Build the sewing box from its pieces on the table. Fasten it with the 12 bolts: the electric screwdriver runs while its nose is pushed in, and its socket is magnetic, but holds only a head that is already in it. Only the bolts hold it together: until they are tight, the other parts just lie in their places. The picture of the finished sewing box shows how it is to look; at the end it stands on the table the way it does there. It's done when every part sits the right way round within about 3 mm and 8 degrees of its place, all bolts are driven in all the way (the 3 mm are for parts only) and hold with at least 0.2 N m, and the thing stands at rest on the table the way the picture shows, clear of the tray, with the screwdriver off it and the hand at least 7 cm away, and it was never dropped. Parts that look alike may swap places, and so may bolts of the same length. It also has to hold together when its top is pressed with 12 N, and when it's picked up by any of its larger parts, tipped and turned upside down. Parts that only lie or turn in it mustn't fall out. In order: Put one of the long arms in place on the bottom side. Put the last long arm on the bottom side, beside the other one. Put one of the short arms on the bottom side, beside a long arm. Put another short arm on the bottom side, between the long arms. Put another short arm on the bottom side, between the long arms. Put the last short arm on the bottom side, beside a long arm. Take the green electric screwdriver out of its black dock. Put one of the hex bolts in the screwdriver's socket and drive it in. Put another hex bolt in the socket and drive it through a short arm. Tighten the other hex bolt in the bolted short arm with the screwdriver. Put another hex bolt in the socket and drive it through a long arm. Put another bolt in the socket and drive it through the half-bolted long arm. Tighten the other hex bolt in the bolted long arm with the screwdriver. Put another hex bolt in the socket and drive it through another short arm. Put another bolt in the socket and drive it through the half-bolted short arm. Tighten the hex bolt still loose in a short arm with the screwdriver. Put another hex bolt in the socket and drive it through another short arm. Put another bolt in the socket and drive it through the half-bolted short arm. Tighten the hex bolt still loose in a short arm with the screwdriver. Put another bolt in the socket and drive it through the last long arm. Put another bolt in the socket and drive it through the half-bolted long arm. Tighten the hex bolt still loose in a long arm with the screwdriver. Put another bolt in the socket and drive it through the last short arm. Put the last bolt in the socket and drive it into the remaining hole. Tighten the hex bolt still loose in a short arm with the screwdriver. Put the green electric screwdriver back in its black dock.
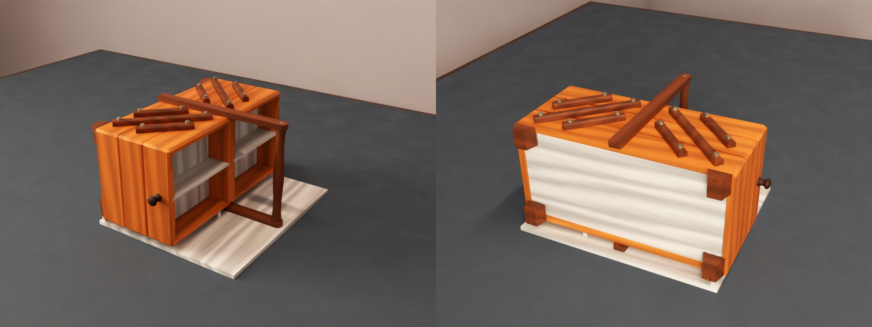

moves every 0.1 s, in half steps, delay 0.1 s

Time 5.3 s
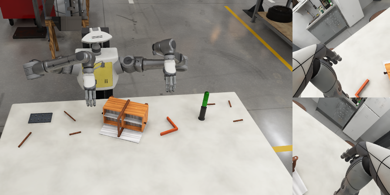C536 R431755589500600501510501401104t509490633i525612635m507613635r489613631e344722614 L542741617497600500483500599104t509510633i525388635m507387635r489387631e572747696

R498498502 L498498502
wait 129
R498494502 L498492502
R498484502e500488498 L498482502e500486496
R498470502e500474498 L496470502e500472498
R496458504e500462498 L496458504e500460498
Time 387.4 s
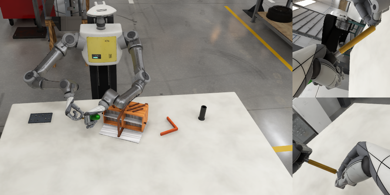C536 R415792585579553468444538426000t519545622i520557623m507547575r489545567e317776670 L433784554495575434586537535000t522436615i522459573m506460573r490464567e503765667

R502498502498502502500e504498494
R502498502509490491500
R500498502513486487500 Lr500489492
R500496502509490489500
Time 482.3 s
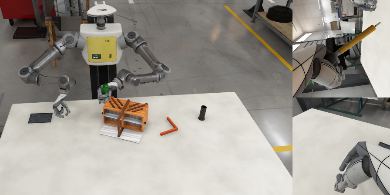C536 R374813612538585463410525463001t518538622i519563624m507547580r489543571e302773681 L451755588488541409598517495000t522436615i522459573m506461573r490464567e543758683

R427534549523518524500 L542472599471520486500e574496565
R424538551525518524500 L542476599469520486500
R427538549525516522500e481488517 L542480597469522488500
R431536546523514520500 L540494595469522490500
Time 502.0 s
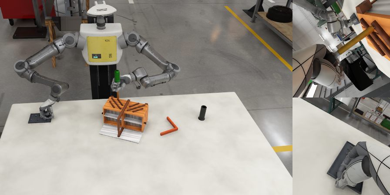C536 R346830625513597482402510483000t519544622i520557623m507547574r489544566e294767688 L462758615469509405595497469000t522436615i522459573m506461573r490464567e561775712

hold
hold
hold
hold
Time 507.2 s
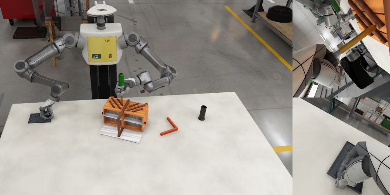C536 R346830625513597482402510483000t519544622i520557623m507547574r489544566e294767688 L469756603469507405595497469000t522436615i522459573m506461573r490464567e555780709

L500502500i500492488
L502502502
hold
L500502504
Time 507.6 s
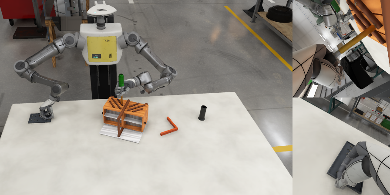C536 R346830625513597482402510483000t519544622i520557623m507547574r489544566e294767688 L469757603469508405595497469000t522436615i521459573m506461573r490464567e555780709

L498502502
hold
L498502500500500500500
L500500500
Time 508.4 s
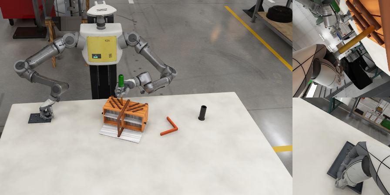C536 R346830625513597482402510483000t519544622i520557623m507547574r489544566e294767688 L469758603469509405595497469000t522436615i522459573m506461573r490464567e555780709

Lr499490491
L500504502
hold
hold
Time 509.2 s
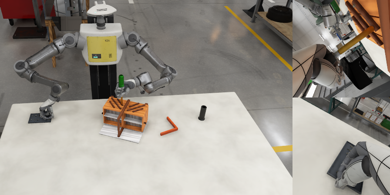C536 R346830625513597482402510483000t519544622i520557623m507547574r489544566e294767688 L469758603469509405595497469000t522436615i522459573m506461573r490464567e555780709

hold
L500504502
hold
Lm500490490
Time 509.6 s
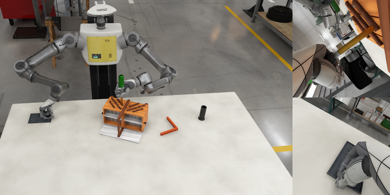C536 R346830625513597482402510483000t519544622i520557623m507547574r489544566e294767688 L469758603470509405595497469000t522436615i522459573m506461573r490465566e555780709

Lr499489492
L500504502
hold
hold
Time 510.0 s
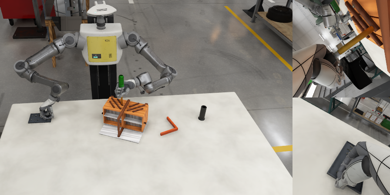C536 R346830625513597482402510483000t519544622i520557623m507547574r489544566e294767688 L469758603469509405595497469000t522436615i522459573m506460573r490464567e555780709

hold
hold
hold
L500504502r499489492
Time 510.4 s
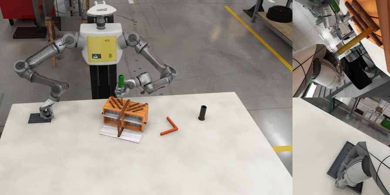C536 R346830625513597482402510483000t519544622i520557623m507547574r489544566e294767688 L469759603469509405595497469000t522436615i522459573m506460573r490464567e555780709

hold
hold
hold
hold
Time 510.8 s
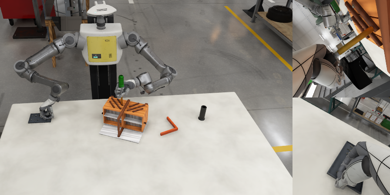C536 R346830625513597482402510483000t519544622i520557623m507547574r489544566e294767688 L469759603469509405595497469000t522436615i522459573m506460574r490464567e555780709

hold
hold
Lm500491489
hold
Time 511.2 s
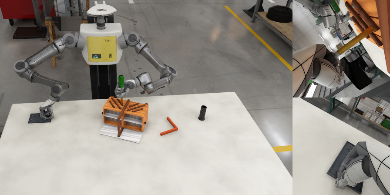C536 R346830625513597482402510483000t519544622i520557623m507547574r489544566e294767688 L469759603469509405595497469000t522436615i522459573m506460574r490464567e555780709

R500500502 L500502502
R502498502 L500500502
R506490498498498498500 L500494502
R516478495494494496500 L500486504
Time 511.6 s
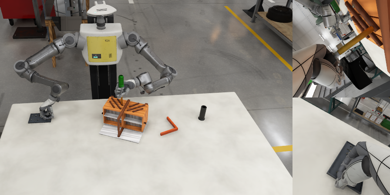C536 R346830625513597482402510483000t519544622i520557623m507547574r489544566e294767688 L469758602469510405595497469000t522436615i522459573m506460574r490464567e555780709

R537468484489488487500t501502499 L498478502
R560462474483480477500 L496470496502498502500m501491488
R572462467480474471500 L484470473514492503500
R577466461480472467500e502502498 L467476446526484506500
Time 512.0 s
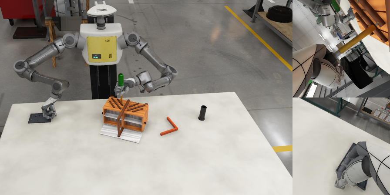C536 R357823619528593475406520471000t519544622i520557623m507547574r489544566e294767688 L468754601470510405595498470000t522436615i522459573m506460573r490464567e556774704

R579470457480472463500 L455482425535478510500
R581472457483472461500 L449486415539476513500e458406411
R581472457483470461500 L448496410541476515500m500491488
R583470457485470461500 L450510411541476515500
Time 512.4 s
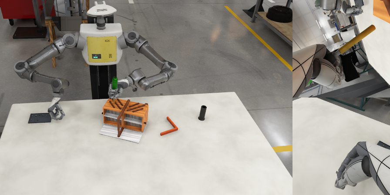C536 R378817609556578473423538449000t519544622i520557623m507547574r489544566e296769687 L459753583484532407598512487000t522436615i522459573m506460573r490464567e547755686

R583470457489472459500e519520487 L452520413539476517500
R585472455491472457500 L452524413537474518500
R581474457491472459500 L452528413535474520500
R577476463492474463500 L452526413533476522500m499491488
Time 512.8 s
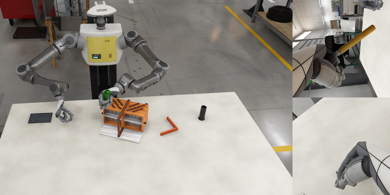C536 R399810599581556483450553432000t519545622i520556623m507547574r489544566e301774683 L450761564493556418596526510000t522436615i522459573m506460573r490464567e528748671

R554482473496482474500 L455524419531476522500
R527488486497492486500 L463522429527478522500r499490491
R510494497498498494500 L473514452517484515500
L487506479508490507500
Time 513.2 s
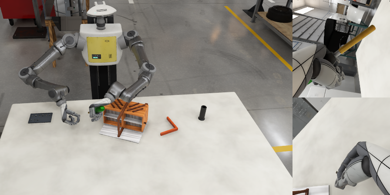C536 R409806594591541492467558425000t519545622i520556623m507547574r489544566e305776680 L441769547494573431587537532000t522436615i522459573m506461573r490464567e506748663

L496500496502494502500
L502498502500498502500
L502496504
hold
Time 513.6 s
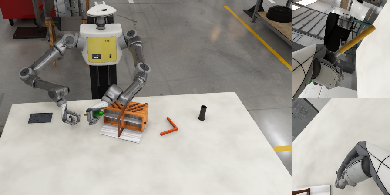C536 R409806594591541492467558425000t519545622i520556623m507547574r489544566e305776680 L439770545495574433585538535000t522436615i522459573m506461573r490464567e504748663

hold
Lm500491489
hold
hold
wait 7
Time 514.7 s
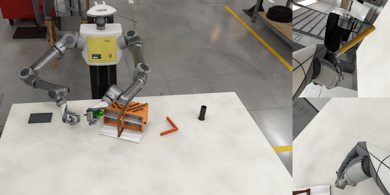C536 R409806594591541492467558425000t519545622i520556623m507547574r489544566e305776680 L439770545495574432585538535000t522436615i522459573m506461573r490464567e504748663

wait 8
Lm501491489
hold
R502496500 L502496506
R504494498e505490490 L499500508r499489492
R506490496 L497506512m500491489
R509480493 L493518520
R513470489 L490528523
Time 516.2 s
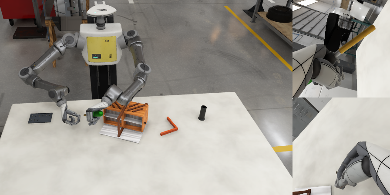C536 R410805593591541492467558425000t519545622i520556623m507547574r489544566e306774678 L439772546495574432585538535000t522436615i522459573m506461573r490464567e505749663

R515466485t501502499 L488532525
R515466483t501502499 L486534527
R515468485t501502499 L486532529m499491489
R515470487i500499500 L486526527
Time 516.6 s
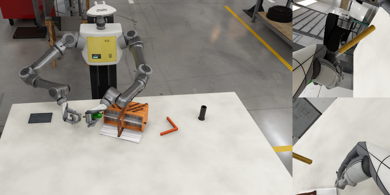C536 R413797588591541492467558425000t519545622i520556623m507547574r489544566e309771674 L435781551495573432585538535000t522436615i522459573m506461573r490464567e508752665

R512476493 L491516519
R508484497 L495508514
Ri500498499 L497502510502502498500
hold
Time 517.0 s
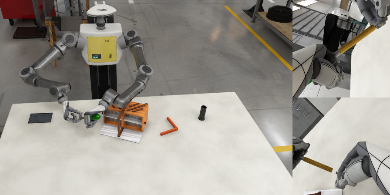C536 R415794587591541492467558425000t519545622i519557624m507547574r489544566e310770672 L433784553495573432585538535000t522436615i522459573m506460573r490464567e509753665

R500496504
Lr499490491
hold
R502498502
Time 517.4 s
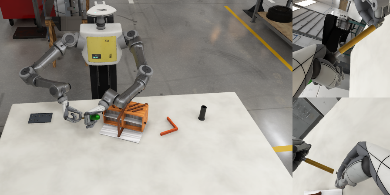C536 R415794587591541492467558425000t519545622i519557624m507547574r489544566e310770672 L433784554495574433586538535000t522436615i522459573m506461573r490464567e509753665

L502496506500498500500
hold
L502494506500500500500
Lm500491488
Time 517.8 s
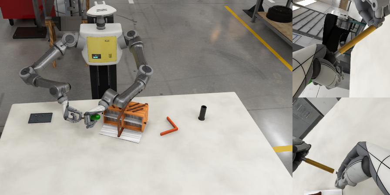C536 R415794587591541492467558425000t519545622i519557624m507547574r489544566e310770672 L433784554495574433586538535000t522436615i522459573m506461573r490464567e509753665

hold
Rt501501500
Rt501501500
Rt501501500
hold
